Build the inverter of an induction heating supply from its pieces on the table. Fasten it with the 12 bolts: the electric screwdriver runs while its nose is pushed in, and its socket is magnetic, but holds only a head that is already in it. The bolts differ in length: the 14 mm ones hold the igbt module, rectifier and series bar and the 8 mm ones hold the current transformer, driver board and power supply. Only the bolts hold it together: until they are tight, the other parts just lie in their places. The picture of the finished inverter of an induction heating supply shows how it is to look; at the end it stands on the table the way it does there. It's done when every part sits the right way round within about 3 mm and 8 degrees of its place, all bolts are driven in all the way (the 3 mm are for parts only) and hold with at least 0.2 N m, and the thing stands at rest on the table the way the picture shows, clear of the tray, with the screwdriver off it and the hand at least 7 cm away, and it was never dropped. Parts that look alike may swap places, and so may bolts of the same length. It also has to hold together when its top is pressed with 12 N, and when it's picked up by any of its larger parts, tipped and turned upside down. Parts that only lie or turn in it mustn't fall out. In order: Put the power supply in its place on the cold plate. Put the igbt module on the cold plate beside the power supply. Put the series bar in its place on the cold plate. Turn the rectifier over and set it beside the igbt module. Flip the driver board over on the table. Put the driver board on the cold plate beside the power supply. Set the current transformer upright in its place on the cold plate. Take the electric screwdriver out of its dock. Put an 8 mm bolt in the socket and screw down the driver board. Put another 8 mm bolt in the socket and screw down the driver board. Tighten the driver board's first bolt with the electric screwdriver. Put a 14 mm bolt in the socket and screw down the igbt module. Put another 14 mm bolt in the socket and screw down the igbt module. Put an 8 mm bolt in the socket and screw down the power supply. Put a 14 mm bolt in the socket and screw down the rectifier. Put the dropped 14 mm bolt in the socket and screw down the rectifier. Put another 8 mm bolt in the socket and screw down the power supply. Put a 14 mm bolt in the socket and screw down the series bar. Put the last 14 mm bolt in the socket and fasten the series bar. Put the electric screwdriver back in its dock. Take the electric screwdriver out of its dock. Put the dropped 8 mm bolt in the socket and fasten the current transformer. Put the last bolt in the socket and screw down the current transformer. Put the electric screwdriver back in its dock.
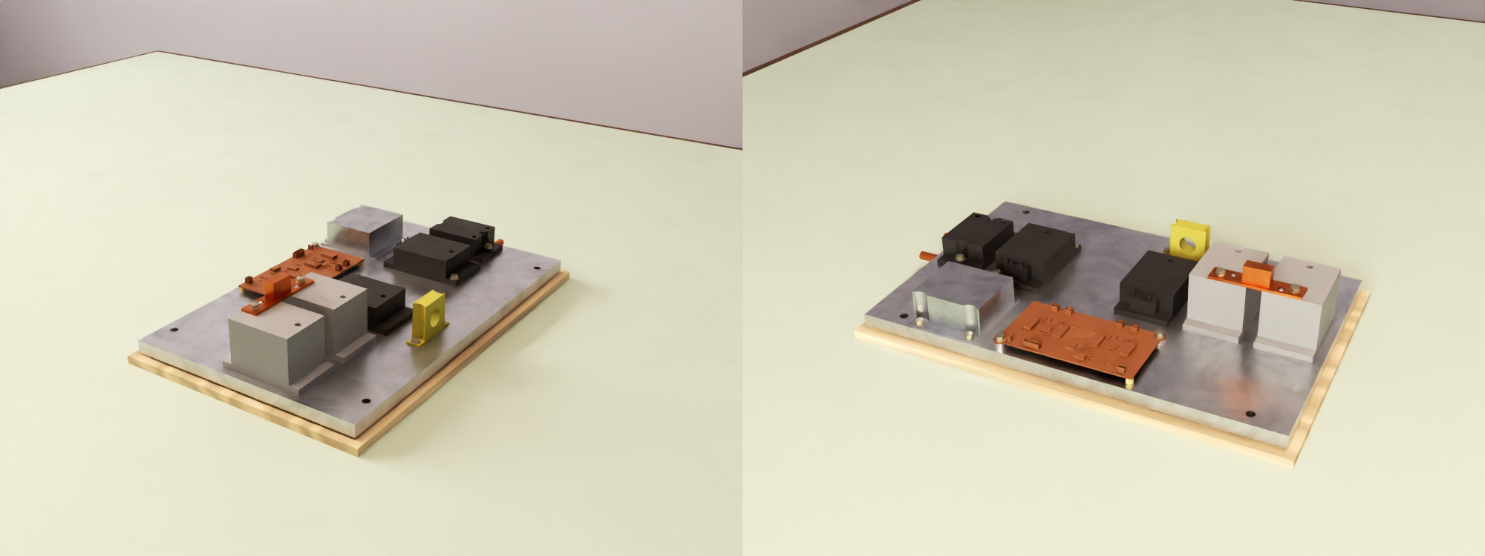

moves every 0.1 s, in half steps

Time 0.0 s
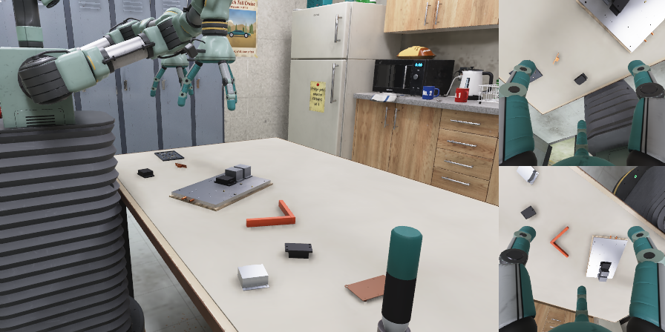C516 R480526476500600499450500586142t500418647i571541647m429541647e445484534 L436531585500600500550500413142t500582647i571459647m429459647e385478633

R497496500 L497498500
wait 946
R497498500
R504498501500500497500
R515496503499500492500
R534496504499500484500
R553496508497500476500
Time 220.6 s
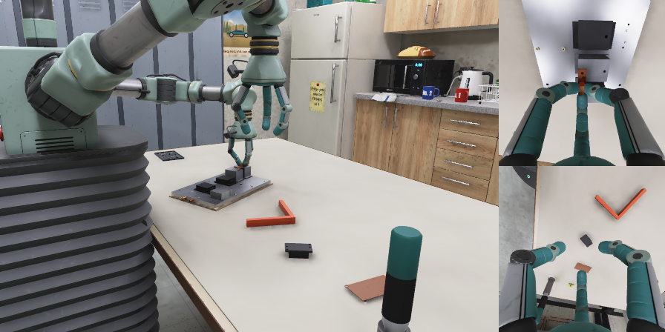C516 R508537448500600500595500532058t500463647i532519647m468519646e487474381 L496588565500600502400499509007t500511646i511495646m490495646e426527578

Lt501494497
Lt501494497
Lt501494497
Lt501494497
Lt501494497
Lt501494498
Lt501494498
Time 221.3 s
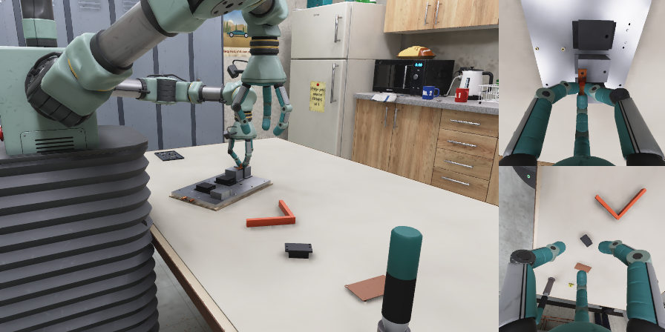C516 R508537448500600500595500532058t500463647i532519647m468519646e487474381 L496589565500600502400499509007t500511646i511495646m490495646e426528578

Lt501494497
Lt501494497
Lt501495497
Lt501495497
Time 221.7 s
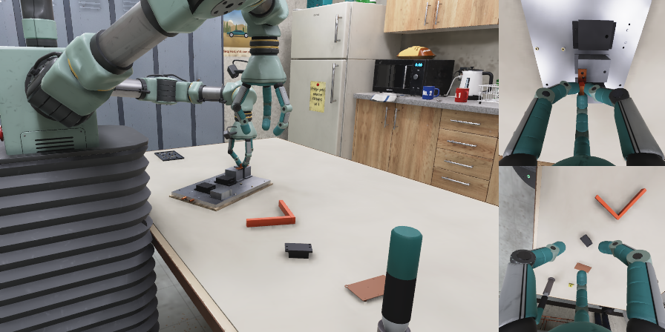C516 R508537448500600500595500532058t500463647i532519647m468519646e487474381 L496589565500600502400499509007t500511646i511495646m490495646e426528578

Lt501494497
Lt501494497
Lt501494497
Lt501494497
Lt501494497
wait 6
Lm504503497
hold
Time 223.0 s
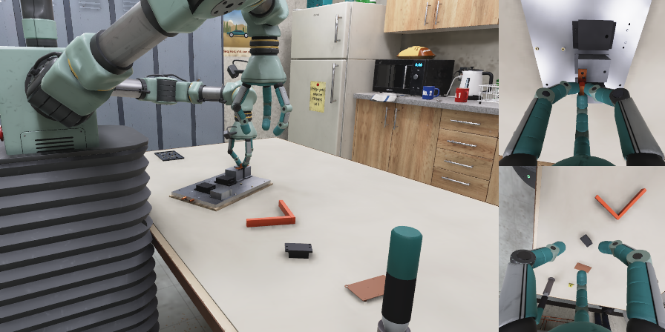C516 R508537448500600500595500532058t500463647i532519647m468519646e487474381 L496589565500600502400499509007t500511646i511495646m490495646e426528578

Lt501495498
Lt501495498m504503498
L497498500t501494497
L497500500502498501500t501494497
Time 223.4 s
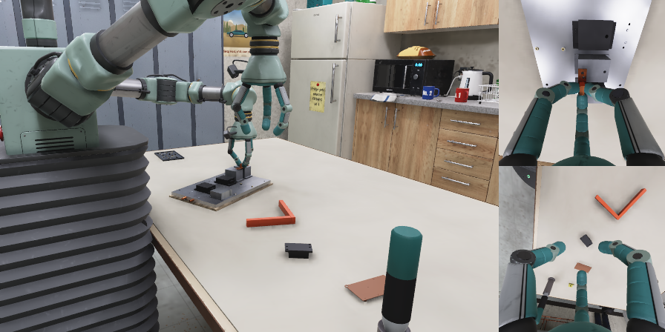C516 R508537448500600500595500532058t500463647i532519647m468519646e487474381 L496589565500600502400499509007t500511646i511495646m490495646e426528578

L497502500t501494497
L497502500t501494498
L497502500500500500500t501494498
Lt501494497
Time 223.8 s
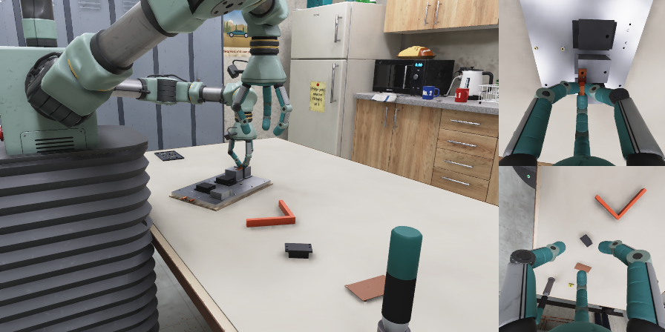C516 R508537448500600500595500532058t500463647i532519647m468519646e487474381 L496589565499600503400499508007t500511647i511495646m490495646e427528578

L497500500t501494497
L497500500t501495497
Lt501495497
Lt501494497
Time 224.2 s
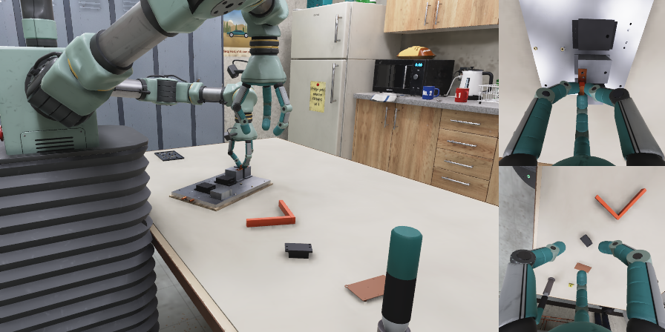C516 R508537448500600500595500532058t500463647i532519647m468519646e487474381 L496590565499600502400499508007t500511646i511495646m490495646e427528578

Lt501494497
Lt501494497
Lt501494497
Lt501494497
Lt501494498
Lt501495498
Lt501494497
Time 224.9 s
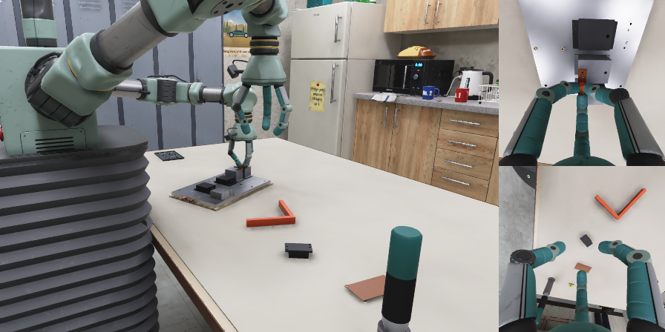C516 R508537448500600500595500532058t500463647i532519647m468519646e487474381 L496590565499600502400499508007t500511647i511495646m490495646e427528578

Lt501494497
Lt501495497
Lt501495497
Lt501494497
Lt501494497
Lt501494497
Lt501494498
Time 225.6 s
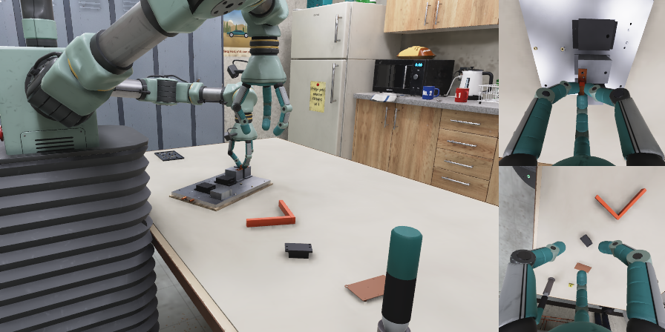C516 R508537448500600500595500532058t500463647i532519647m468519646e487474381 L496590565499600502400499508007t500511646i511495646m490495646e427528578

Lt501494498
Lt501494497
Lt501495497
Lt501495497
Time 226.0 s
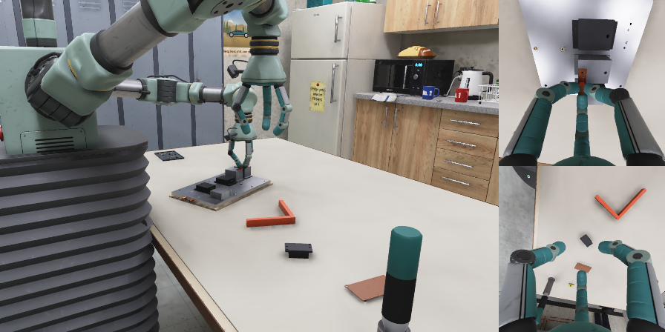C516 R508537448500600500595500532058t500463647i532519647m468519646e487474381 L496590565499600502400499508007t500511646i511495646m490495646e427528578

Lt501494497
Lt501494497
Lt501494497
Lt501494497
Lt501494498
Lt501496498i496504498m503502499
Lt500499499i499501499m501501499
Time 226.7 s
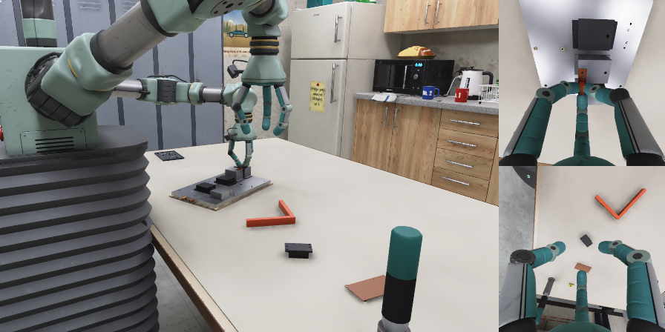C516 R508537448500600500595500532058t500463647i532519647m468519646e487474381 L496590565499600502400499508007t500511646i511495646m490495646e427528578

Lt500501500i501500500m499500500
Lt500503500i503498500m497498500
Lt500504500i504498500m496498500
Lt500505500i504497500m495497500
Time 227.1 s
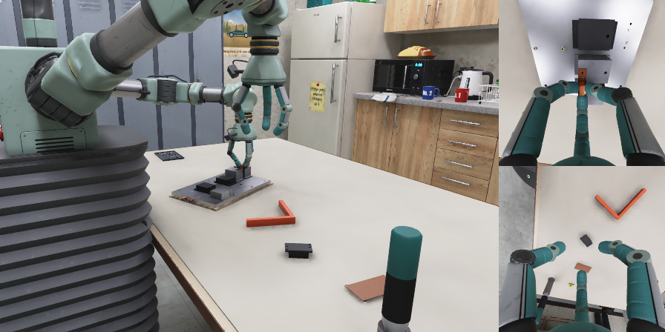C516 R508537448500600500595500532058t500463647i532519647m468519646e487474381 L496590565499600502400499508012t500514646i514494646m488494646e427528578

Lt500509501i507495501m492495501
Lm493495501
hold
Lt500502500i502498500m496497501
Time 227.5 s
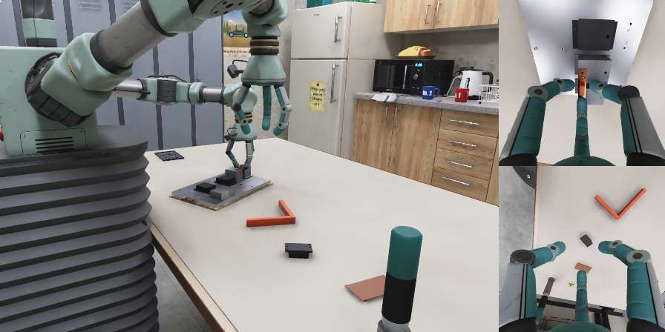C516 R508537448500600500595500532058t500463647i532519647m468519646e487474381 L496590565499600502400499508028t500522647i519489647m481489646e427528578

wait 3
L497494500
L497488500
L497476500
L497466500
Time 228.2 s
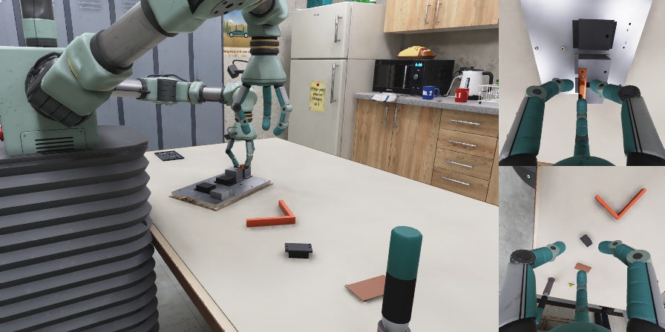C516 R508537448500600500595500532058t500463647i532519647m468519646e487474381 L496588565499600502400499508030t500523647i520489646m479488647e427527578

L497454498m501500500
L497450498
L496452499
L496460499
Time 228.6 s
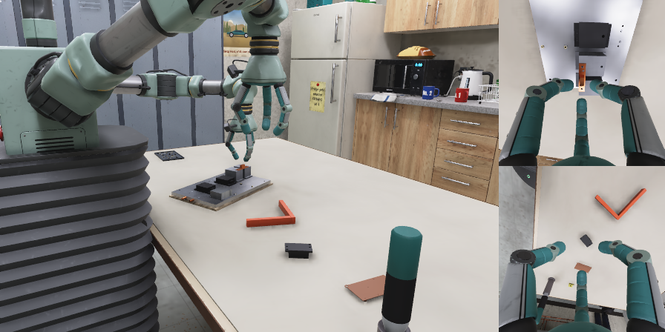C516 R508537448500600500595500532058t500463647i532519647m468519646e487474381 L496581565499600503400499508030t500523647i520489646m480488647e427523579

L496474499
hold
hold
L497496500
